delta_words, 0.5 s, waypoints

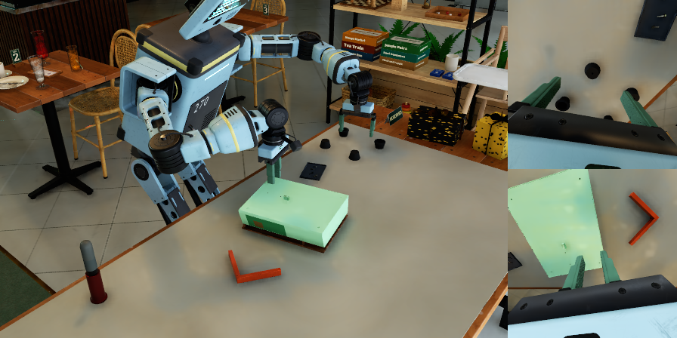R 31 832 1370, 0 100 0, -48 0 -88, 30. L 369 938 1873, 0 100 0, -90 0 44, 110. Base. Camera 1060, -2 51 86, 100 4 0

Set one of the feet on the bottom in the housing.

R right 1 ccw 1 L down 8 near 1 tipaway 0 close 40 B500500500
